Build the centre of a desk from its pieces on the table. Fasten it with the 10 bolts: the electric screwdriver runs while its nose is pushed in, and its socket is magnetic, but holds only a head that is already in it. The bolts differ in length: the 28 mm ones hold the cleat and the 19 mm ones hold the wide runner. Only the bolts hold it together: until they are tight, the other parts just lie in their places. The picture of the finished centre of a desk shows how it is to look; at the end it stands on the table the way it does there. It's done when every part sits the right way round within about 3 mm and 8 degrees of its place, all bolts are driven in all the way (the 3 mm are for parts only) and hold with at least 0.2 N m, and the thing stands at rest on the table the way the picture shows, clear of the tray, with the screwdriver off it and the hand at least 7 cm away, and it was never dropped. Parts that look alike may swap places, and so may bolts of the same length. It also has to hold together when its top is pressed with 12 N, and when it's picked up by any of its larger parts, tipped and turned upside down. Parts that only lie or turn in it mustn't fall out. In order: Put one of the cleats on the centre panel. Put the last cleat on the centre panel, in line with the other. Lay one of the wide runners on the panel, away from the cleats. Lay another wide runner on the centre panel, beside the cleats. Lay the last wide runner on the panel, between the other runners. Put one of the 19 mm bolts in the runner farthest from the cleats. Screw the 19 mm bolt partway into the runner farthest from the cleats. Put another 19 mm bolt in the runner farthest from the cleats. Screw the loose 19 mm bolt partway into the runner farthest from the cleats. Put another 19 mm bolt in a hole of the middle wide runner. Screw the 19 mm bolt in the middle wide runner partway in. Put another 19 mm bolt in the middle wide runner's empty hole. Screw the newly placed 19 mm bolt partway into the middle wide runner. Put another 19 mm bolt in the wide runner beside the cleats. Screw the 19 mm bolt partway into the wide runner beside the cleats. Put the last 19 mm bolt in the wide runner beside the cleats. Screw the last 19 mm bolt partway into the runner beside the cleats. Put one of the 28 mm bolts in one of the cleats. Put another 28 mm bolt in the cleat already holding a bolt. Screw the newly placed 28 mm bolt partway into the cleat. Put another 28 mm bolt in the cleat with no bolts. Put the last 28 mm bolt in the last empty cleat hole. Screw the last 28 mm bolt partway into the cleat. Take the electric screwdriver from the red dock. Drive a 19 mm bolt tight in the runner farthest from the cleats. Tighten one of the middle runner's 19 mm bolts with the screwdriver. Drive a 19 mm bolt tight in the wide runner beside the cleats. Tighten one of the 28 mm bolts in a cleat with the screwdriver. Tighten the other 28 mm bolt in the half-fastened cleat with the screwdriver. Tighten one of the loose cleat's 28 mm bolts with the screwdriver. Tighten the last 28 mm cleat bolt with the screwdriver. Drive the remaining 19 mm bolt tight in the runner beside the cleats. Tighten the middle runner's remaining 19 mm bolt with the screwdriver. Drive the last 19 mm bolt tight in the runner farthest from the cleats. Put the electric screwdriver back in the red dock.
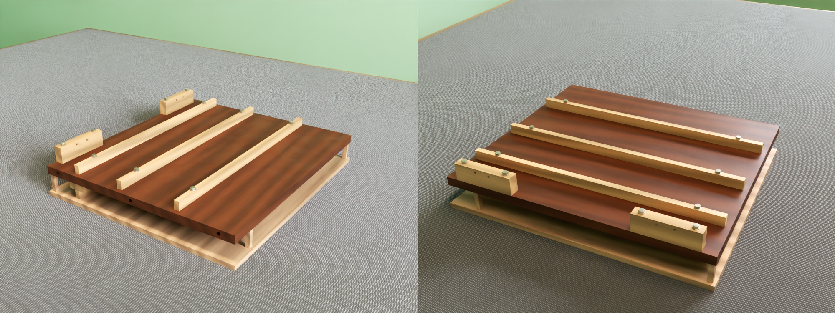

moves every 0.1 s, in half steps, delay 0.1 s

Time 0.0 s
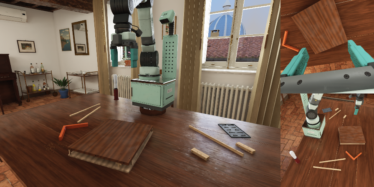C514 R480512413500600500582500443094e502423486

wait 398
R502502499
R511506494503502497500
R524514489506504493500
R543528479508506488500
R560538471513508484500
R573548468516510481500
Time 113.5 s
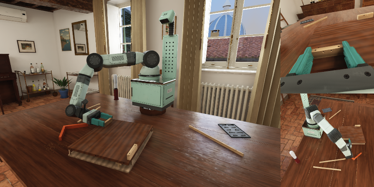C514 R452587443593512466465500406071e424511498

hold
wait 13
R498498501
R496494501
R489486504502500499500
R481476505504502500500
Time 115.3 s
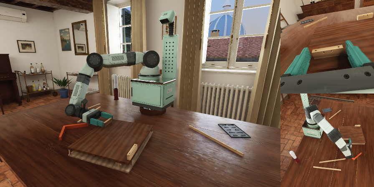C514 R452586444593512466465500406084e424510499

R479472506512502504500
R483476506521504509500
R491484504531506514500
R500492500541508519460
R506498498546512521460
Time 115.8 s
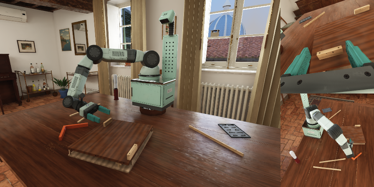C514 R448580445590526466461516409084e424498498

R507500497550516524460
R507500497550520526460
R506500498549522526469
R506500498549526526500
R506500498547528527500
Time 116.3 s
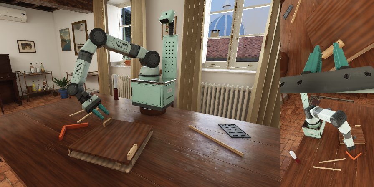C514 R450580444575560471440543433026e433475489

R504500499545530528500
R504500499541534529500
R504500499539536530500
R502500499535538531500
R502500499534540532500
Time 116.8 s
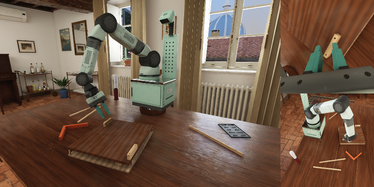C514 R451580444548586481413543475026e449458477

R503500501532540533500
R504500500527540532500
R502500499524540534500
R502502499518536532500
R502504499514532527500
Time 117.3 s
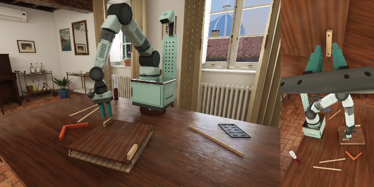C514 R451580444514599493403515519026e471449465

R501508502510524520500
R502512499508516514500
R500512500505508507500
R500508500
hold
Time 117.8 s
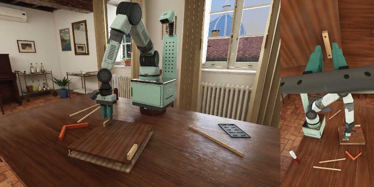C514 R452583444500600499407500536026e483450457

hold
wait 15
R500502500
R500506500
R500512500
R500520500
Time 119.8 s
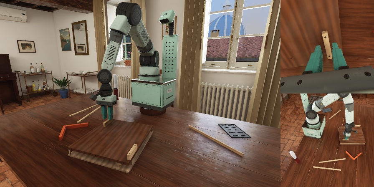C514 R452584444500600499407501536026e483450457

R500524500
R500520500
R500514500
R498510501
R500506500
